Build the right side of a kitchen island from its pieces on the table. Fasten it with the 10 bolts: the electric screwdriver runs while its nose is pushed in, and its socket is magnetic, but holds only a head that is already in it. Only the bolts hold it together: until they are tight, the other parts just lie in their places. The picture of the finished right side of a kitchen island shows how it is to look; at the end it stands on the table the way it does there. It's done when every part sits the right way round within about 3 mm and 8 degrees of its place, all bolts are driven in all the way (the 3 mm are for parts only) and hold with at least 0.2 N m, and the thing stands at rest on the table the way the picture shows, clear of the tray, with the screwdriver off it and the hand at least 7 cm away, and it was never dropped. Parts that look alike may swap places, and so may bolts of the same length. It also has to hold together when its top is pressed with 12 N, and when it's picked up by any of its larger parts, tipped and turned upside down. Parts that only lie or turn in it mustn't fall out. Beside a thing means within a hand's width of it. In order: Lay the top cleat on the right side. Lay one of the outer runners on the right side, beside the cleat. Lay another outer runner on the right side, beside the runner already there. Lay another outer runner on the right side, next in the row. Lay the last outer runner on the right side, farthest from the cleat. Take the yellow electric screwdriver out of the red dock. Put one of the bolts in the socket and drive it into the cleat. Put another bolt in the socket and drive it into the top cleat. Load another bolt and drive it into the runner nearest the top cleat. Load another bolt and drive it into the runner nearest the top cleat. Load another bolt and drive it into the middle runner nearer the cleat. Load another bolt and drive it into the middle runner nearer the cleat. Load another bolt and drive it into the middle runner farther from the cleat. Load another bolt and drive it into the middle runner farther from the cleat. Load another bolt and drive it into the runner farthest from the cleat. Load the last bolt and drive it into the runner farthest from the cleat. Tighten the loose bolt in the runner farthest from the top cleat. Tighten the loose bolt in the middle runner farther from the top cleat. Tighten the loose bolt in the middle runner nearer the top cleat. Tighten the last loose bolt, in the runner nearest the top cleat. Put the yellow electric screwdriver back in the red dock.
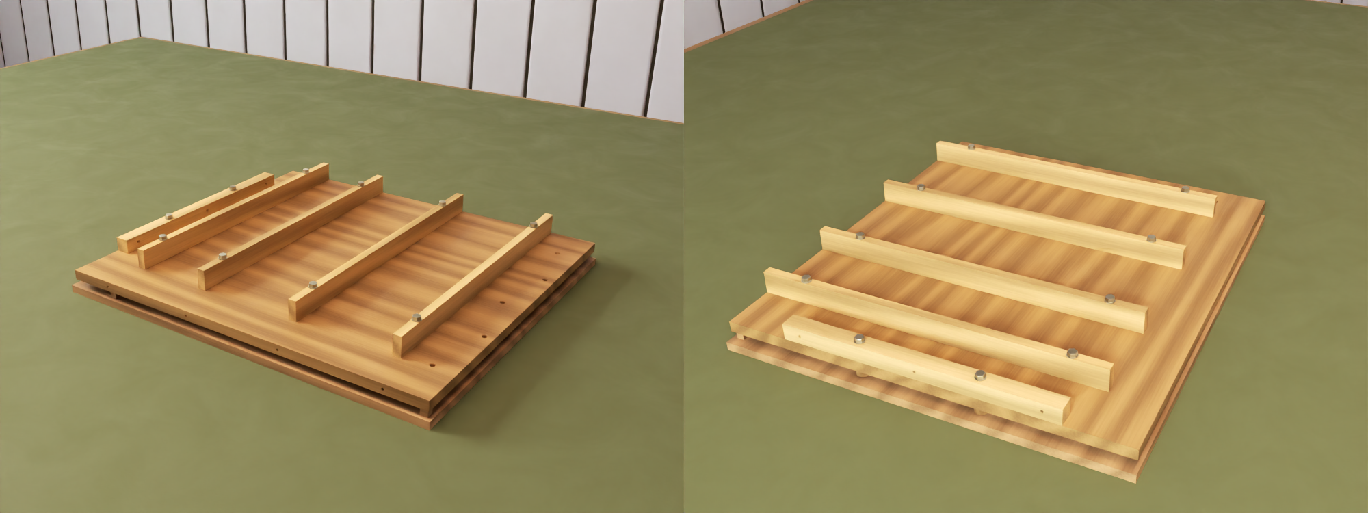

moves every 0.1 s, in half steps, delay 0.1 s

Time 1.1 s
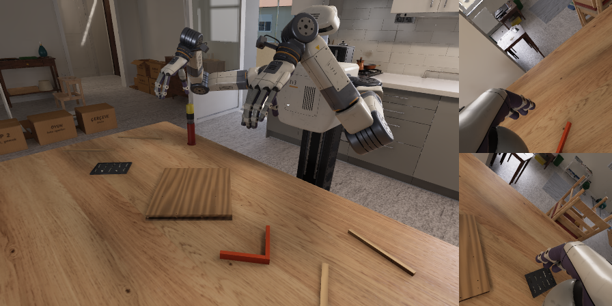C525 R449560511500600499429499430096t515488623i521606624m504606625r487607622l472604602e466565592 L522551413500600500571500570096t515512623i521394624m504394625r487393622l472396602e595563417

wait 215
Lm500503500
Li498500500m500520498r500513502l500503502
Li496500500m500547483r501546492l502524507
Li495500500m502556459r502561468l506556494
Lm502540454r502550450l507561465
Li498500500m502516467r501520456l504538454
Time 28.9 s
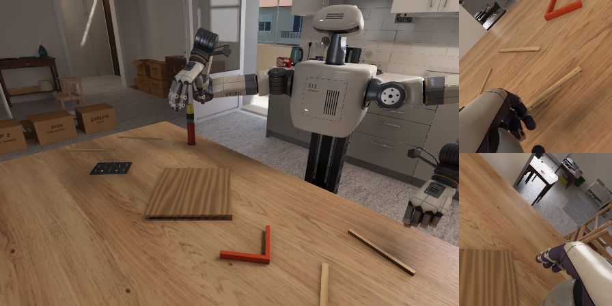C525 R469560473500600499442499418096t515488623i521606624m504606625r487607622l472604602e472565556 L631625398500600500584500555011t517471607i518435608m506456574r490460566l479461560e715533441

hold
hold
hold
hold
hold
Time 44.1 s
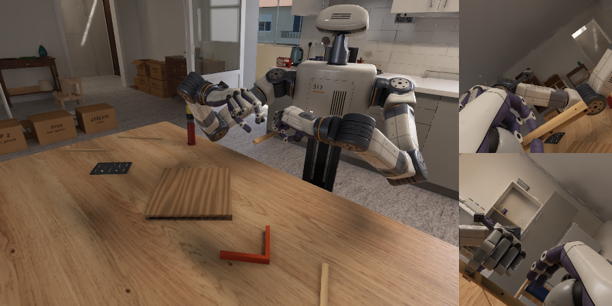C525 R517557417554570454553429454032t515523624i524571626m506570625r490540566l478539560e487593508 L536568428450571550554571454000t519464606i520442607m506455563r490457556l478459551e632593423

hold
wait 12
Lt502491496
hold
hold
hold
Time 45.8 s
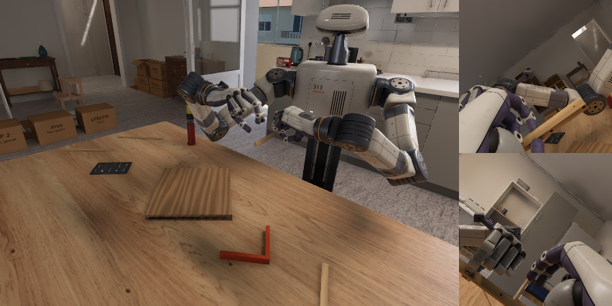C525 R517557417554570454553429454032t515523624i524571626m506570625r490540566l478539560e487593508 L536568428450571550554571454000t519464606i520442607m506455563r490457556l478459551e632593423

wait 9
R504508500501502498500 Li500510493
R512522497500506496500
R519534493500508496500
R521538488500508496500 Lt501490495i502509494
R520532485501506498500
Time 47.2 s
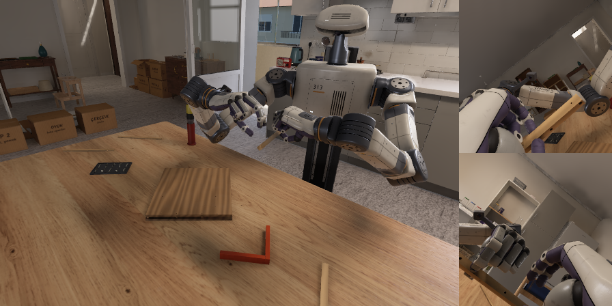C525 R519561416554569452550428452032t515523624i524571626m506570625r490540566l478539560e488597511 L536568428450571550554571454000t520464606i518442607m506456563r490457556l478459551e632593423

R517526486501504498500
R511516490
hold
Lt500490495
Rt500502500i500496499m500498500
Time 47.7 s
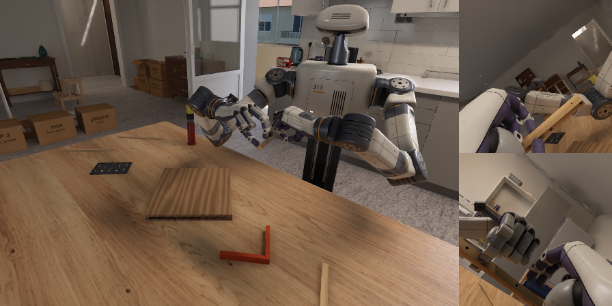C525 R522566413554569451548427451032t515523624i524571626m506570625r490540566l478539560e490600511 L536568428450571550554571454000t520464606i518442607m506455563r490457556l478459551e632593423

Rt500505500i500494499m500495500
Ri500494500
Rt500504500i500496500m500495500
Rt500504500i500496500m500495500
Rt500504500i500495500m500495500
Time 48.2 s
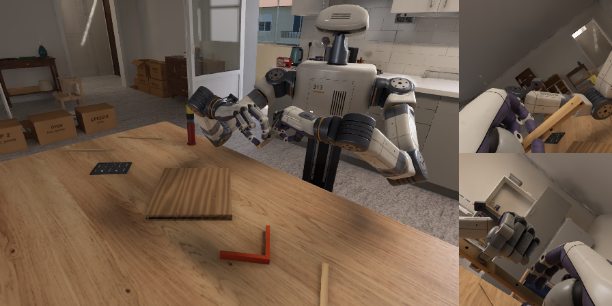C525 R522566413554569451548427451021t515528624i524564625m506565625r490540566l478539560e490600511 L536568428450571550554571454000t519464606i518442607m506455563r490457556l478459551e632593423

Rt500504500m500495500
Rt500504500i500495500m500495500
Rt500504500i500495500m500495500
Rt500504500i500495500m500495500
Rt500504500i500495500m500495500
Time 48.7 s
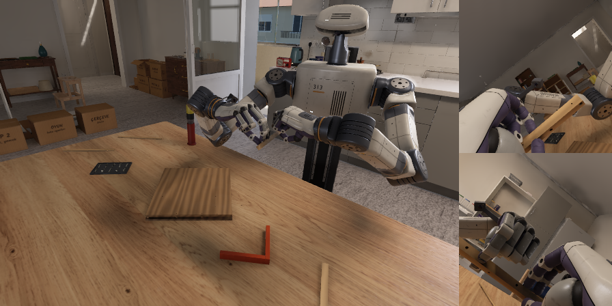C525 R522566413553569451548427451007t515535624i524557626m506557625r490540566l478539560e490600511 L536568428450571550554571454000t519464606i518442607m506455563r490457556l478459551e632593423

Rt500504500i500494500m500495500
Rt500504500i500498500m500496500
Rt500504500i500500499
Rt500505500
Rt500503499i499496499m500498499r500500499l501500499 Lt500490495
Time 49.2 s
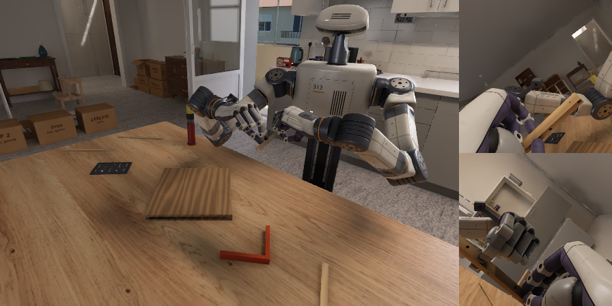C525 R522566413554569451548427451000t515540624i524553625m506551626r490540566l478539560e490600511 L536568428450571550554571454000t519464606i519442607m506455563r490457556l478459551e632593423

Rt500507497i499493499m500495498r500500497l501500498
Rt501511495i498491498m500493496l501500497
Rr500500497
Ri498493497m499495497r500500497l501500497 Lt499490495
Rr500500497
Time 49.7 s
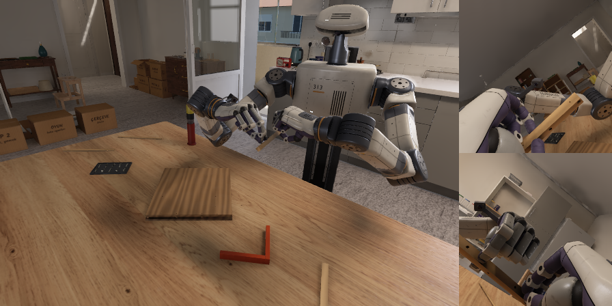C525 R522566413554569451548427451000t515542624i524550625m507549624r490540563l479539557e490600511 L536568428450571550554571454000t519464606i519442607m506455563r490457556l478459551e632593423

Rr500500497l500500498
Rr500500497l500500498
Rl500500498
Rt501509497i498495498m500497498r500501497l500501498
Rt501510497i498494498m500496498
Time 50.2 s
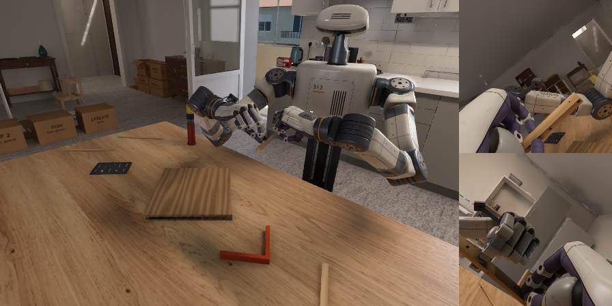C525 R522566413553569451548427451000t515542624i524549625m506549624r490540558l479540553e490600511 L536568428450571550554571454000t519464606i519442607m506455563r490457556l478459551e632593423

Rt501511496i498495498l500501499
Rr500501499l500501499
Rl500501499
Rr500501499
Rr500501499
hold
Rr499501499
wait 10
Lt499490495
hold
hold
hold
Lt499491495
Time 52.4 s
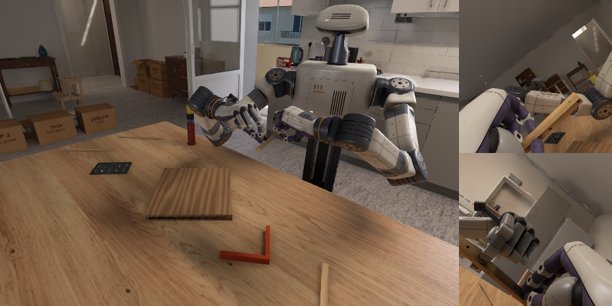C525 R522566413553569451548427451000t515543624i523550625m506549625r490543556l478542551e490600511 L536568428450571550554571454000t518464606i519442607m506455563r490457556l478459551e632593423

Rr500501500
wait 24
Li502510494
hold
hold
hold
hold
hold
hold
hold
hold
hold
hold
hold
hold
Rt501503498i500500499m500502499r500499502l500499501
Rt500490501i502512501m500513501r500499503l501497503
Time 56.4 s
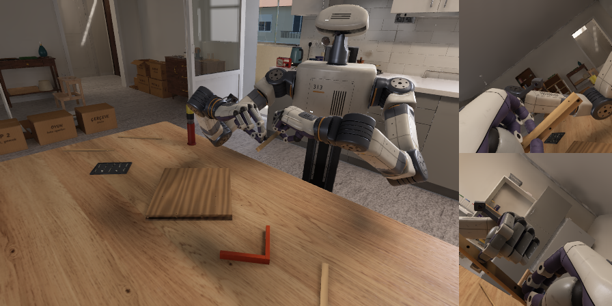C525 R522566413554569451548427451000t515542623i523550625m506549624r490543556l478541551e490600511 L536568428450571550554571454000t518464606i519442606m506455563r490457556l478459551e632593423

Rt500482501i501518501m500515501r500498508l501498507
Rt500482501i501515501m500518501r500498507
Rt500487500i499511499 Lt499491496
Rt500495500i499505499r500499503l500500502
hold
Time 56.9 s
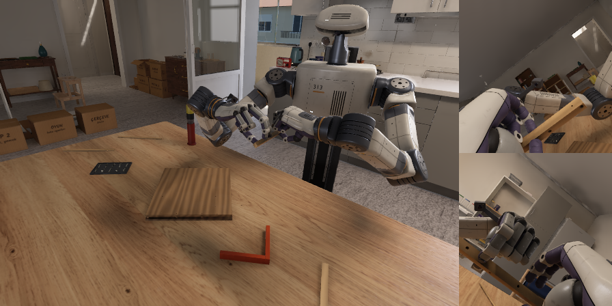C525 R522566413553569451548427451031t515523624i524569625m506570625r490540565l479539558e490600511 L536568428450571550554571454000t517463606i519442607m506455563r490457556l478459551e632593423

hold
hold
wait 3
R500500500503496495500
R498500499506494492500
R496502498508492488500
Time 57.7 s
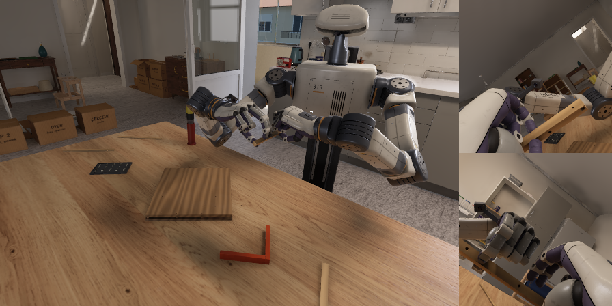C525 R522566413556568453547427451032t515523624i524570625m506570625r490540566l478539559e490600510 L536568428450571550554571454000t517463606i519442607m506455563r490457556l478459551e632593423

R496504498510492487500
R499506497510492487500
R502508496509492486500
R507512494506494492500
R510516493
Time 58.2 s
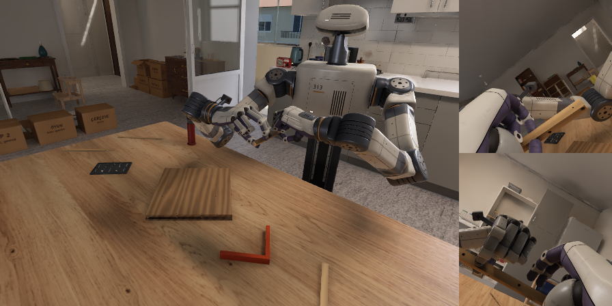C525 R523567413566565462543426448032t515523624i524570625m506570625r490540566l478539559e492600507 L536568428450571550554571454000t517463606i519442607m506455563r490457556l478459551e632593423

hold
hold
R500500500
hold
hold
Lt501492496
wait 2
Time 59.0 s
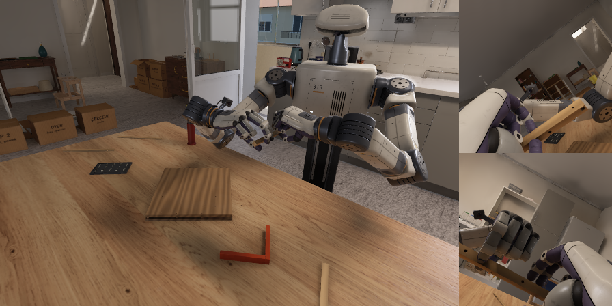C525 R524569412566565462543426448032t515523624i524570625m506570625r490540566l478539559e492600507 L536568428450571550554571454000t517463606i519442607m506455563r490457556l478459551e632593423

hold
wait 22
Lt501492497
hold
hold
hold
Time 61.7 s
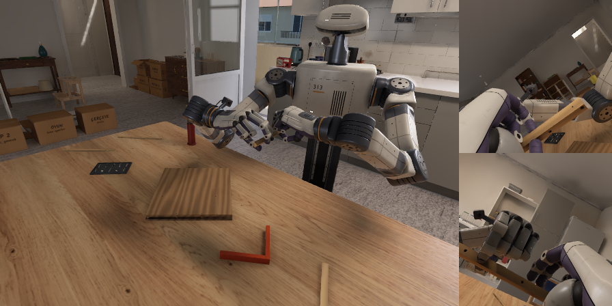C525 R524569412566565462543426448032t515523624i524570625m506570625r490540566l478539559e492600507 L536568428450571550554571454000t517463606i519442607m506455563r490457556l478459551e632593423

hold
Lt502491496
hold
hold
hold
hold
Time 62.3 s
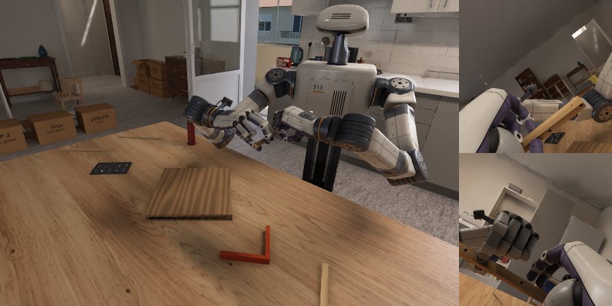C525 R524569412566565462543426448032t515523624i524570625m506570625r490540566l478539559e492600507 L536568428450571550554571454000t518464606i519442607m506455563r490457556l478459551e632593423

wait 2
R500498500496502500500
R497496501494504499500
R497496503491506500500
R496496505491508500500
R496496505490508502500
R496494505490506502500
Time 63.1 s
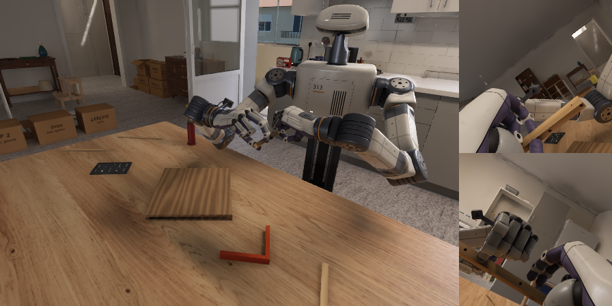C525 R523568413564563455541423450032t515523624i524570625m506570625r490540566l478539559e493603510 L536568428450571550554571454000t518464606i519442607m506455563r490457556l478459551e632593423

R497494503491506500500
R498496504493506501500
R499498502493506501500
R497496501493506501500
hold
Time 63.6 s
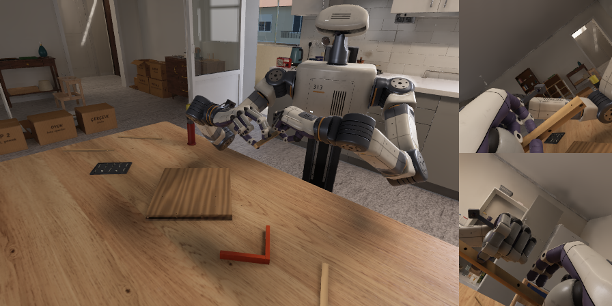C525 R522567413561560448539421454032t515523624i524570625m506570625r490540566l478539559e493605512 L536568428450571550554571454000t518464606i519442607m506455563r490457556l478459551e632593423

hold
hold
Rt500505500i500496500m500495500
hold
Ri500496500
Rt500504499i500499500m500499499
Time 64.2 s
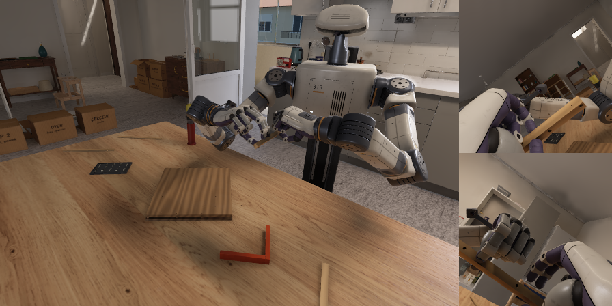C525 R522566413560560447539420454024t515527624i524567625m506566625r490540566l478539559e493605512 L536568428450571550554571454000t518464606i519442607m506455563r490457556l478459551e632593423

Rt500509498i500497499m500497499r500500497l500501498
Rt501512497i499495499m500495498l501500497
Rr500500497l501501497
Rt501507498i499496499m500496499r500500497l501501498
Rt500505499r500500497l500500498
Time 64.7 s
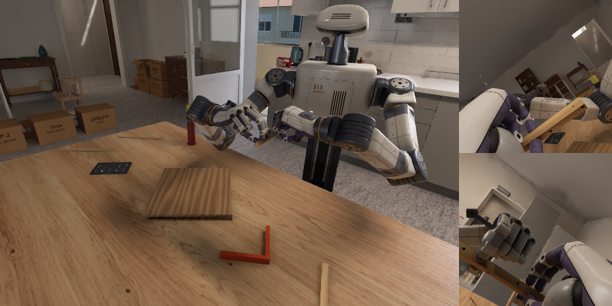C525 R522566413560560447539420454009t516537622i523561624m506562624r490540563l479540556e493605512 L536568428450571550554571454000t518464606i519442607m506455563r490457556l478459551e632593423

Ri500498500m500497500l500500498
Rt500505499i500498500r500501497l500500498
Rt500506499i500497500m500496499l500501498
Rt500507498i500496499m500495498r500501497l500501498
Rl500501498
Rt501508497i500496499m500495498r500501498
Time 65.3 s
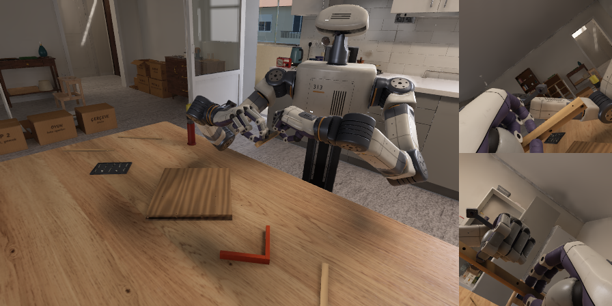C525 R522566413560560447539420454007t516538623i523560624m506560624r490541558l478541552e493605512 L536568428450571550554571454000t518464606i519443607m506455563r490457556l478459551e632593423

Rl500501499
Rr500501499
Rr500501499
Rr500502499
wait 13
Rt501508498
hold
hold
Rt502509497i499496499m499495499
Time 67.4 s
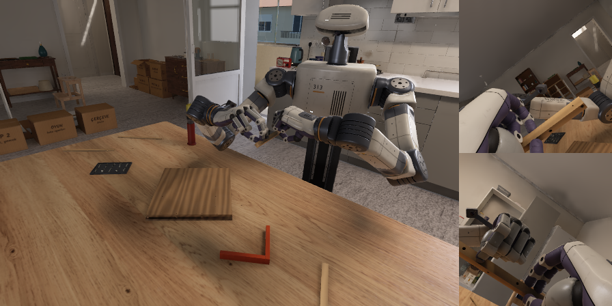C525 R522566413560560447539420454007t516538623i523560625m507560624r490543556l478542551e493605512 L536568428450571550554571454000t518464606i519443607m506455563r490457556l478459551e632593423

hold
hold
Rt499504498i500497499m500497499
Rt498497501i501501500m500501500r500499501
Rm500502501r500499502l501499502
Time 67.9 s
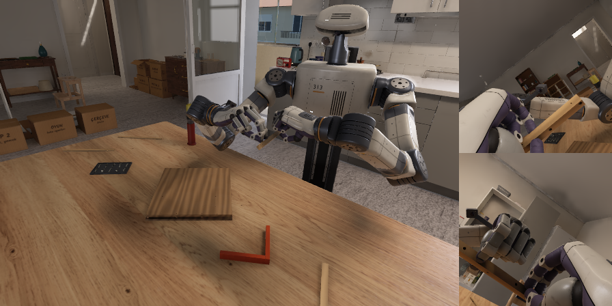C525 R522566413560560447539420454000t517545621i523556624m506555623r490543556l478542551e493605512 L536568428450571550554571454000t518464606i519443606m506455563r490457556l478459551e632593423

Rr500499503
Ri500500501m500500501
Rt500501500i499499500m500499500
Rt500503499i499498499m500498499
Rt500504499i499497499m500497499r499500499l500500499
Rt500504499
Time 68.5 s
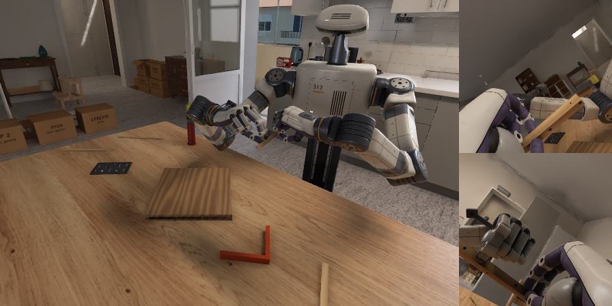C525 R522566413560560447539420454000t516543622i523556623m506556624r490542559l479541553e493605512 L536568428450571550554571454000t518464606i519443607m506455563r490457556l478459551e632593423

Rt501505499i500498500m500497499r500501498
Rl500501499
Rt501504499 Lt500492496
Rt500498500i500501500m500502500
Rr500499501l501499501
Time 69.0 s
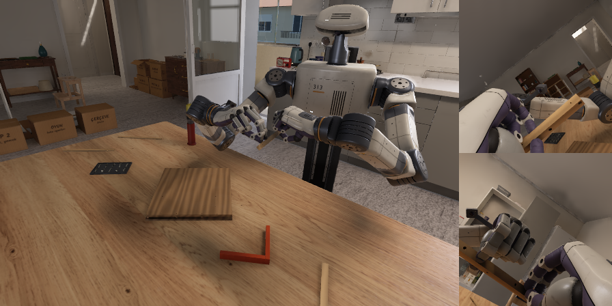C525 R522566413560560447539420454000t516544622i523555624m506554623r490543557l478542552e493605512 L536568428450571550554571454000t518464606i519443606m506455563r490457556l478459551e632593423

Rt499500500i500499500m500500501r500499502l501499502
Rt500502500m500498500
Rt500503500i500498500
hold
Rt500496500i500503500m500503500r500500502l500500501
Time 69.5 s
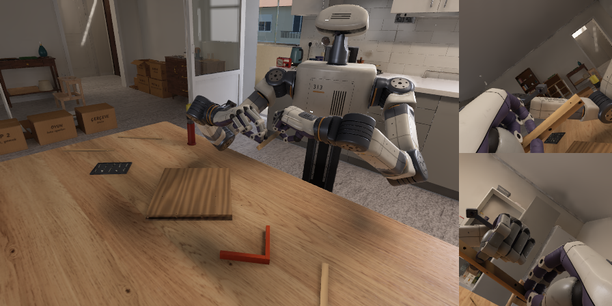C525 R522566413560560447539420454000t515544622i523555624m506554624r490542559l479541553e493605512 L536568428450571550554571454000t518464606i519443606m506455563r490457556l478459551e632593423

Rt500488501i501508501m500509501r499500504
Rt500485502i501510501m500511502r500498506l501498504
hold
Rr500499503l500498503
Rl500500502
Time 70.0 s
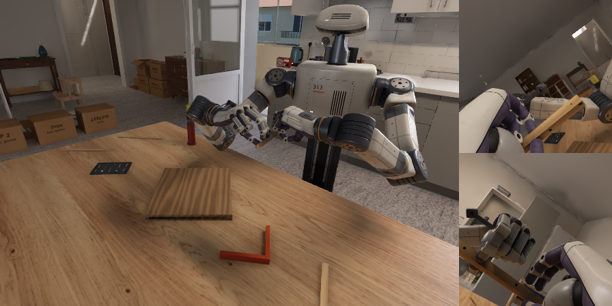C525 R522566413560560447539420454021t515529624i524565625m506565626r490540565l479539558e493605512 L536568428450571550554571454000t518464606i519443606m506455563r490457556l478459551e632593423

Rr500500501
hold
Rl500500501
hold
R503502499
R503502497
R505504498
R503502497
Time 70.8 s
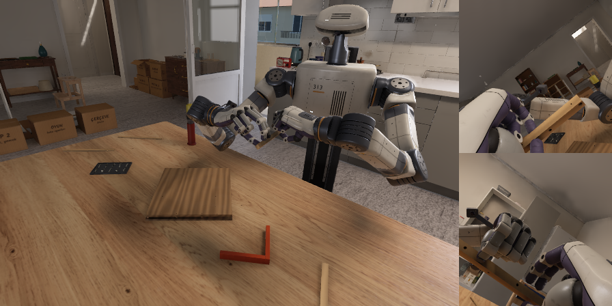C525 R522567413560560447539420454022t515528624i524565625m506565626r490540566l479539560e494605512 L536568428450571550554571454000t518464606i519443606m506455563r490457556l478459551e632593423

hold
hold
Rt500504500i500497500m500496500
Rt500504499i500499500m500498499
Rt500508498i499497499m500496498r500500498l500500498
Rt501512497i499495499m500494498r500500497l500500497
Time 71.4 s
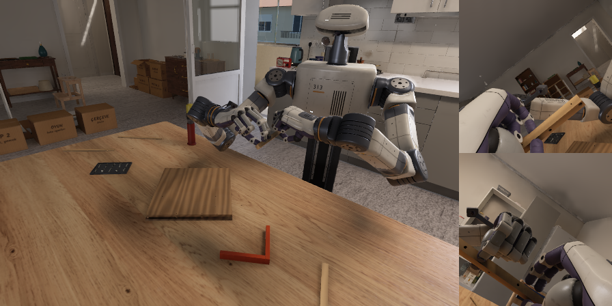C525 R523567413560560447539420454015t516533624i524563625m506562625r490540566l479539559e494605512 L536568428450571550554571454000t518464606i519443606m506455563r490457556l478459551e632593423

Rt501511497i499494499r500500497l501500497
Rm500496499r500500497l501501497 Lt500491496
Rt500507498m500495498r500500497
Rt500508498i500497499r500500497l500500498
Rr500500497l500500498
